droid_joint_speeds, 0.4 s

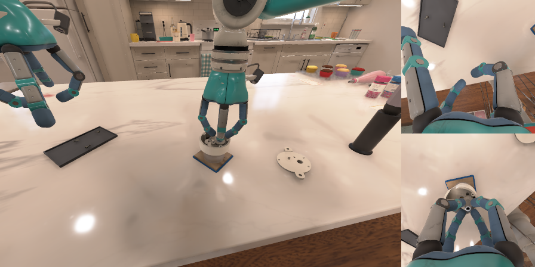R joints 82 35 -83 99 -94 77 94, 420 -72 85, -3 3 -100, -97 23 3, 19, tips 0 -16 123, 16 0 123, 0 16 124, -15 0 123. L joints 75 60 -66 118 -91 90 18, 402 211 169, 0 0 -100, 57 -82 0, 18, tips 0 16 111, 96 0 109, 0 -15 111, -96 0 109. Torso joints 415. Base. Head -5 35. Camera 165 -7 264, 82 -7 -58, -8 -100 0

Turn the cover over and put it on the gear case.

[0.15, 0.08, 0.09, 0.07, 0.18, 0.11, 0.00, 0.85, 0.000, 0.000, 0.000, 0.000, 0.000, 0.000, 0.000, 0.000, 0.000, 0.000, 0.000, 0.000, 0.00, 0.00, 0.00, 0.00, 0.00, 0.00, 0.00, 0.86, 0.000, 0.000, 0.000, 0.000, 0.000, 0.000, 0.000, 0.000, 0.000, 0.000, 0.000, 0.000, 0.001, 0.000, 0.000, 0.000, 0.00, 0.00]
